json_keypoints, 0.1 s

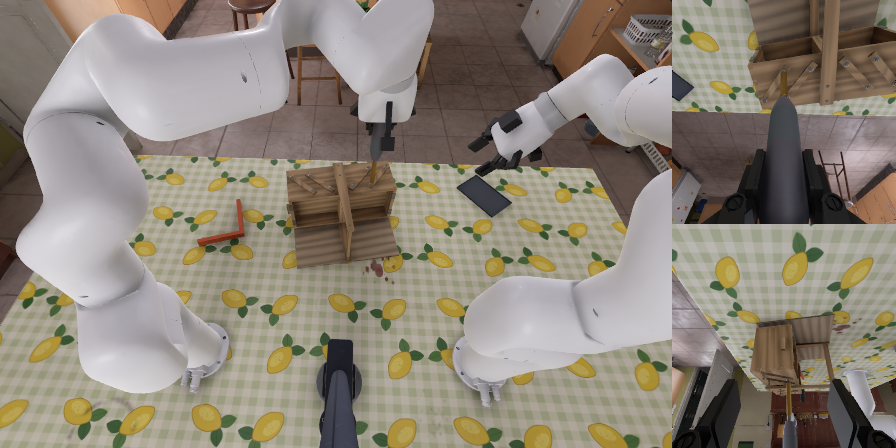R 480 -326 254, 0 57 -82, -100 -1 0, 75. L 465 -69 357, 33 1 -94, -3 100 0, 31. Camera -89 3 796, 55 2 -83, 4 -100 0
{"right": {"points": [480.8, -395.0, 352.2, 527.8, -326.0, 253.8, 433.0, -326.6, 253.8]}, "left": {"points": [424.6, -69.3, 469.9, 463.9, -43.1, 356.7, 465.3, -94.3, 356.9]}}

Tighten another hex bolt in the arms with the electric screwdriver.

{"left": {"points": [424.5, -70.2, 462.8, 463.4, -58.3, 349.4, 464.0, -79.4, 349.4]}}
